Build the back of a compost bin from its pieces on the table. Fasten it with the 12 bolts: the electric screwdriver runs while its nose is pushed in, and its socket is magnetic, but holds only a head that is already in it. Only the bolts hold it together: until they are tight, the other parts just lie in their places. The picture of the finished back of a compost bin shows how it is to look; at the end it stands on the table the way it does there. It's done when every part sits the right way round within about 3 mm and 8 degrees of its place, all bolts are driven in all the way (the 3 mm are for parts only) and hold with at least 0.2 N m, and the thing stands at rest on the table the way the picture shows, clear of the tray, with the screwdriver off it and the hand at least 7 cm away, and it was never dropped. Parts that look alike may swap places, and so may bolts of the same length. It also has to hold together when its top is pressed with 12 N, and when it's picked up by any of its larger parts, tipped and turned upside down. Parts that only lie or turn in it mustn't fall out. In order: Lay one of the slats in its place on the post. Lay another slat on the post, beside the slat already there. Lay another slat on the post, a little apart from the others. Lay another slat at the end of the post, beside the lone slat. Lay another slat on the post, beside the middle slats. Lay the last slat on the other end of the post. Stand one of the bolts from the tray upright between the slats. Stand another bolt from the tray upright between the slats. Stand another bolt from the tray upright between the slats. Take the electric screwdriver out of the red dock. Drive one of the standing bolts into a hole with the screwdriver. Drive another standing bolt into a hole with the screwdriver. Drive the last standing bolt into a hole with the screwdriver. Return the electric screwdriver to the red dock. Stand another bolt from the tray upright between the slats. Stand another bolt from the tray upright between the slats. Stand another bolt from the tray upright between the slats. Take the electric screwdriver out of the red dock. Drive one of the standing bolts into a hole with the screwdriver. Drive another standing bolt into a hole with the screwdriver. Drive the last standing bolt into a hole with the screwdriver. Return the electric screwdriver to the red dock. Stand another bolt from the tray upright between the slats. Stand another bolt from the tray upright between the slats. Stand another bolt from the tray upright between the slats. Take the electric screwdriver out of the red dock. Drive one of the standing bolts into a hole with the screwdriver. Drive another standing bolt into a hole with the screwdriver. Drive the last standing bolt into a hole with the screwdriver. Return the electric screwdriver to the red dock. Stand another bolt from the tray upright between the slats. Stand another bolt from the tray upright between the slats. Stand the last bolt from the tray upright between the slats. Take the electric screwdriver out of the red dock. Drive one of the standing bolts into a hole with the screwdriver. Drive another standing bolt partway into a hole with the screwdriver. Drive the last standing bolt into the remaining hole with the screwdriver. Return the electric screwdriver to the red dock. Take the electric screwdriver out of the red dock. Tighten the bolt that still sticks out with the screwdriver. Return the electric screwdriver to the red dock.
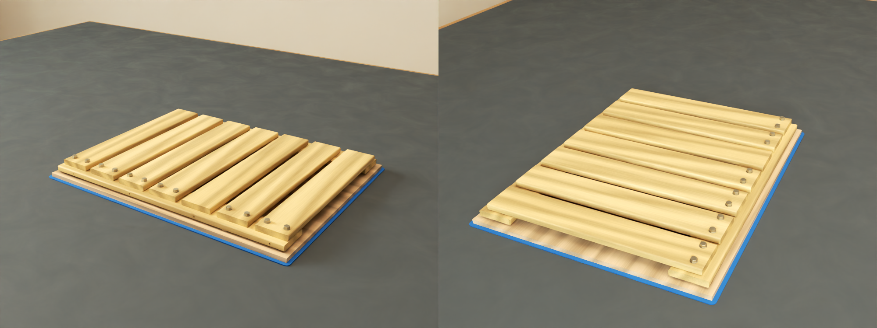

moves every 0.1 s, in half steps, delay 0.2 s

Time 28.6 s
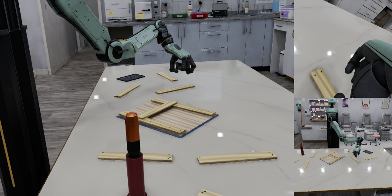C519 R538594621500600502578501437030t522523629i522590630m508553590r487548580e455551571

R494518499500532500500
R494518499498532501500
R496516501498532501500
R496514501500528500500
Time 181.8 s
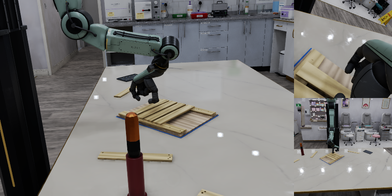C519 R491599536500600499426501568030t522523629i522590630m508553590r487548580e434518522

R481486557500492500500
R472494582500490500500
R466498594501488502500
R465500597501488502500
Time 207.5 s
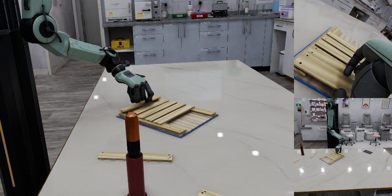C519 R488607551521598495572481433017t523531629i523581630m508554576r487552568e403520510

R500508500e500510500
hold
Rt501506499
hold
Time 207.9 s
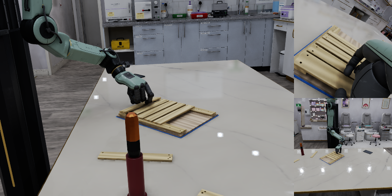C519 R488608551521598495572481433017t523531628i523581630m508554576r487552568e403521510

hold
hold
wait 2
R500502500t500504498i500495498
Rt500501500i500498500
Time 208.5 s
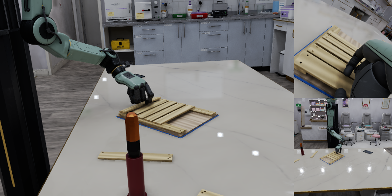C519 R488608551521598495572481433017t523531629i523581630m508554576r487552568e403521510

Rt500499500i500501500
hold
Rt500499500
Rt500498500i500502500
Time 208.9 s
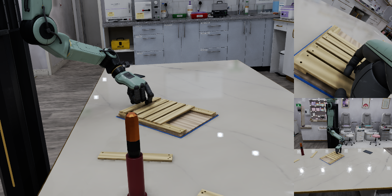C519 R488608551521598495572481433018t523531629i523582630m508554576r487552568e403521510

Ri500501500
Rt500498500i500501500m500499503r500499503
R500498500t500498500i500501500m500500507r500499506
R500494500t499495500i499505500m500500507r500499506
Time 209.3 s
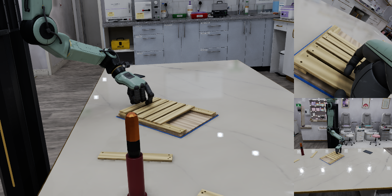C519 R488608551521598495572481433021t523529629i523583630m508553576r487551568e403521510

R500492497t499494500i499506500m500500507r500499506
R502494496m500500506r500498505
R504498495m500499506r500498505
R504500495
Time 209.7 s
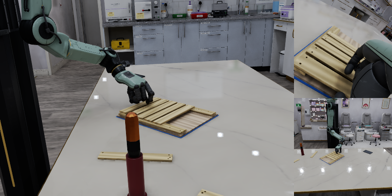C519 R489607551521598495572481433029t522523629i522589630m508553586r487549576e403521510

R503500498
R503500498
R505500496
hold
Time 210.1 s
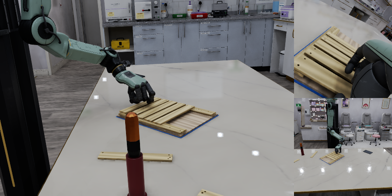C519 R489607550521598495572481433030t522522629i522590630m508552589r487548579e403521510

R501496502
R496492505
R493490508
R497486510
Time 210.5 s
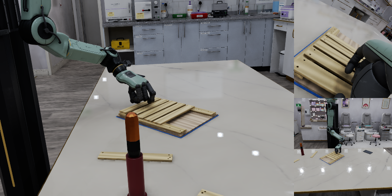C519 R490606550521598495572481433030t522522629i522590630m508552589r487548579e403521510

R504482509
R510476507
R512476506
R508486504
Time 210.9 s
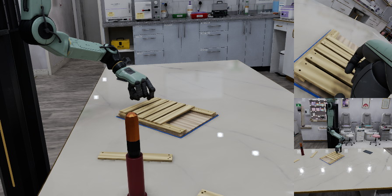C519 R490602552521598495572481433030t522522629i522590630m508552589r487548579e403521510

R503496500
hold
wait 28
R494506492498500504500
R484514482496502511500
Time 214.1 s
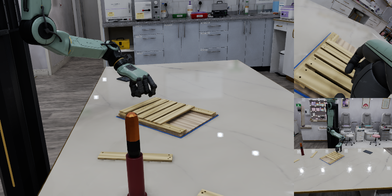C519 R491600553521598495572481433030t522522629i522590630m508552589r487548579e403521510

R481518479494502512500
R485516484494500509500
R491516492496500505500
R496516498
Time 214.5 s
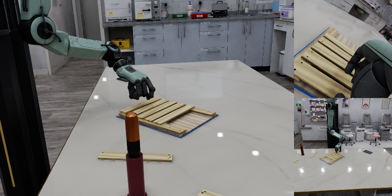C519 R488603549515599491573483433030t522522629i522590630m508552589r487548579e402521510

R501514502
R503512500
R503506498
R503502498
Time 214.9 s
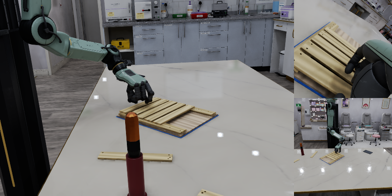C519 R487607548513599490573484434030t522522629i522590630m508552589r487548579e403521511

R502500496
R503500498
R503500498
R503500498
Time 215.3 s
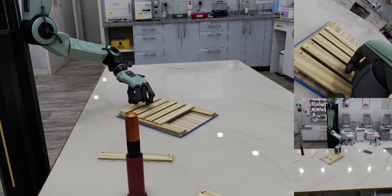C519 R488607548513599490573484433030t522522629i522590630m508552589r487548579e403521511

R503498498
R502494499
R500488500t500501500
R500486500501500502500
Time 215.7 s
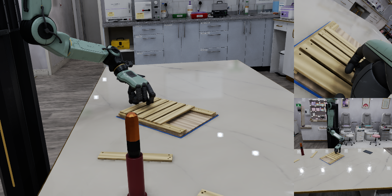C519 R488607547513599490573484433030t522522629i522590630m508552589r487548579e403521511

R506484508506502508500
R513480518511502514500
R517480522514500515500
R516482521514498515500
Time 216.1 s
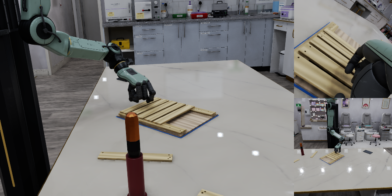C519 R489604549509599494573489432029t522523629i522590630m508552589r487548579e402521512

R511488514508500511500
hold
hold
hold
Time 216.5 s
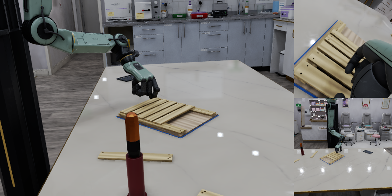C519 R492600553500600502573501432029t522523629i522590630m508552589r487548579e403521514

hold
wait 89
R500498500
R500488500
R500476497
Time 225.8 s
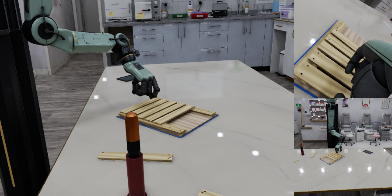C519 R492600553500600501573501432029t522523629i522590630m508552589r487548579e403521514

R504476479500506500500
R510482457500512500500
R518488434500520500500
R521496416500526500500
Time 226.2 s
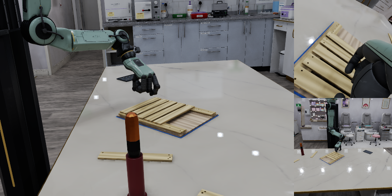C519 R493596548500600502570501429029t522523629i522590630m508552589r487548579e401521513

R521500406499528498500
R519502405499528498500
R513500405497528500500
R509498403497528500500
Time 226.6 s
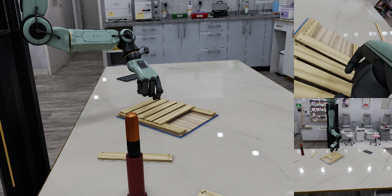C519 R497595528500600503554503416029t522523629i522590630m508552589r487548579e399521516

R507500404497526500500
R507502404497526500500
R503502402496528498500
R498502398496528498500
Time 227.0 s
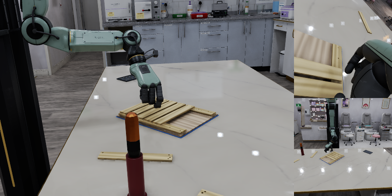C519 R499595506500600503536503407029t522523629i522590630m508552589r487548579e400521521

R497500400497526500500
R495500401497526500500
R495502401497526500500
R492506400496526501500
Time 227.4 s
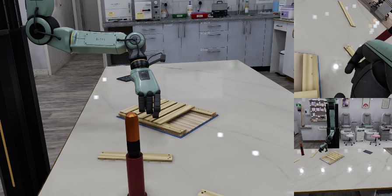C519 R498596484501600503516503401029t522523629i522590630m508552589r487548579e404522524

R491508402496526501500
R486510402497526500500
R483514408497524500500
R482518413497522500500
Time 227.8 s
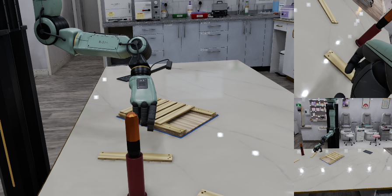C519 R496597462502600503497503400029t522523629i522590630m508552589r487548579e413522522

R486516432496518501500
R490510457497514502500
R494506479
hold
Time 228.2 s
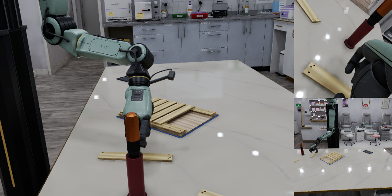C519 R493601447501600502483502401029t522523629i522590630m508552589r487548579e420522518

hold
hold
hold
hold
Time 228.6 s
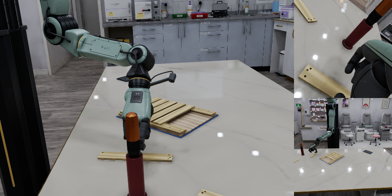C519 R492601446501600501482501402029t522523629i522590630m508552589r487548579e420522518

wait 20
R496506501
R487520500
R482530499500498500500i500499500
R480536500499496498500t500504500i500496499m500500499r500500499
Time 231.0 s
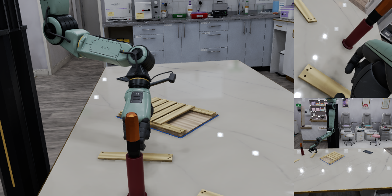C519 R492602446501600501482501402029t522523629i522590630m508552589r487548579e420522518

R483536501t501508499i501493498m500499496r500500496
R488530501t501510498i501491498
R496522501t500498500i499503501m500500502r500500502
R497516500
